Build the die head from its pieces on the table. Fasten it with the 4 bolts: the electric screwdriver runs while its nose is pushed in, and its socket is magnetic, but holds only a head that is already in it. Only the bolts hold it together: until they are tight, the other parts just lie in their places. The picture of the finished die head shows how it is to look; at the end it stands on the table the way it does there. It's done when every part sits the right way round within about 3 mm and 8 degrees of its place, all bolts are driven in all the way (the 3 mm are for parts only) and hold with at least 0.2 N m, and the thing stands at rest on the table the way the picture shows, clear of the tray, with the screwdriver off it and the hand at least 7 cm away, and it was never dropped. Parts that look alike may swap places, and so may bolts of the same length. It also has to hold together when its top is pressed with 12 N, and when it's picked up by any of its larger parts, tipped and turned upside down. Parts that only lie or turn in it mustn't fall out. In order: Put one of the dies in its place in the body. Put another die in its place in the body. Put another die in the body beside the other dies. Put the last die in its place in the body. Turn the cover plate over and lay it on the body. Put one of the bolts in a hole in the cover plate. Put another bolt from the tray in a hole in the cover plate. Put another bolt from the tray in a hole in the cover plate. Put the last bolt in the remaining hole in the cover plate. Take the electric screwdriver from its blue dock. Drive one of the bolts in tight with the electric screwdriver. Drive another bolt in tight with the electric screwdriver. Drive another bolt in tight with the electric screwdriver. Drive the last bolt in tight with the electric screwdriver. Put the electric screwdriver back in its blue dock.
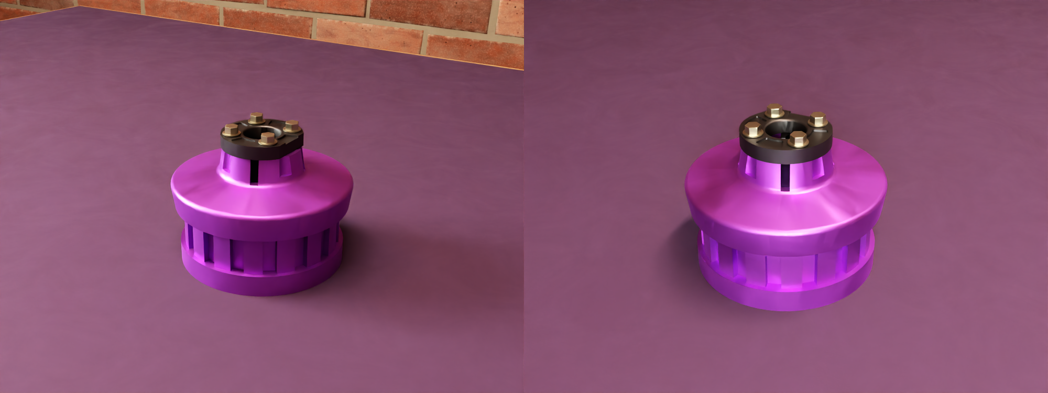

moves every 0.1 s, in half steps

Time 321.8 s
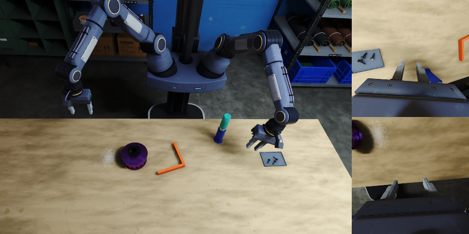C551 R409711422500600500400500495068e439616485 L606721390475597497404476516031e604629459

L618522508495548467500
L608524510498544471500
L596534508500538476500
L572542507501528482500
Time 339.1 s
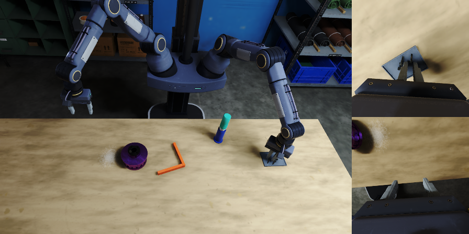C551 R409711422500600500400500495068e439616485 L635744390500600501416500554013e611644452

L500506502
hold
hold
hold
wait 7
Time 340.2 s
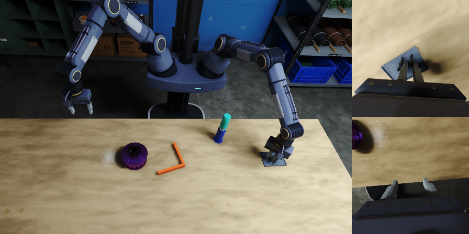C551 R409711422500600500400500495068e439616485 L635745391500600501416500554013e611644452

hold
hold
L502498502
hold
L501500504500500500486
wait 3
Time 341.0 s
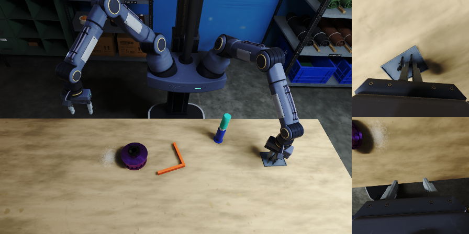C551 R409711422500600500400500495068e439616485 L635745391500600501416500554008e611644452

hold
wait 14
L500492500
L500482500
L500464500
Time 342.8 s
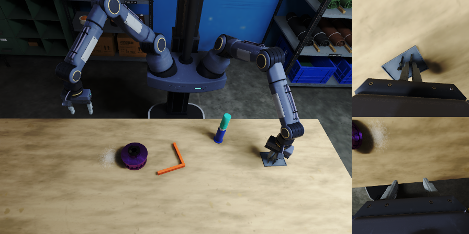C551 R409711422500600500400500495068e439616485 L635744391500600501416500554007e611643453

L498446502
L486430502497494504500
L471420504497486508500
L451422503496476514500
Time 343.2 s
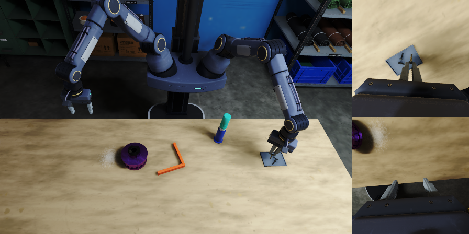C551 R409711422500600500400500495068e439616485 L632731391498600499413499550007e610635457

L431426500495468517500
L417432498497462522500
L413432497496458524500e474460522
L413434499498458524500
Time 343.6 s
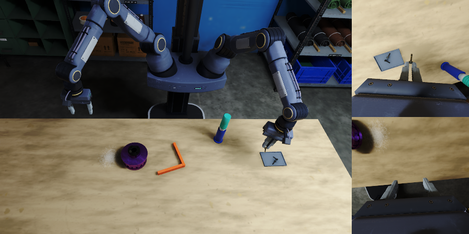C551 R409711422500600500400500495068e439616485 L616716390485599494404487526007e606626462

L407430500500458526500
L402430503502458529500
L404434506502460529500
L404446506504460529500
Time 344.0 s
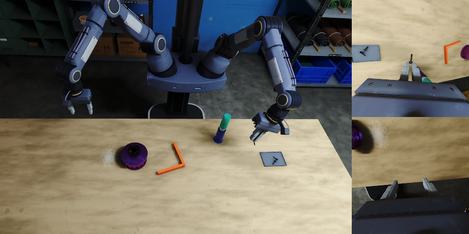C551 R409711422500600500400500495068e439616485 L597703390470594487405469497007e601617469

L398456505505458531500
L392470504509456534500
L385482501511454536500
L387492499513456536500
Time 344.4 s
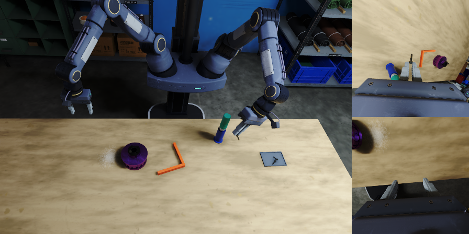C551 R409711422500600500400500495068e439616485 L575696390454587480420450467007e598613473

L391496500514456539500
L391496502518458541500e478498497
L387498501520458541500
L384496503522460542500
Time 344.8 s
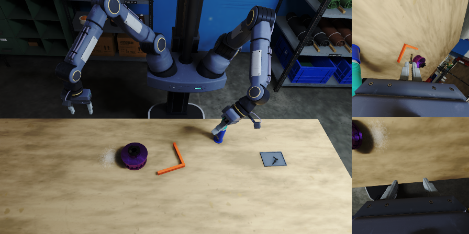C551 R409711422500600500400500495068e439616485 L551696390438574474450438440007e593612473

L389496501522462542500
L391496502524466542500
L389500501526468544500
L386506503528470545500
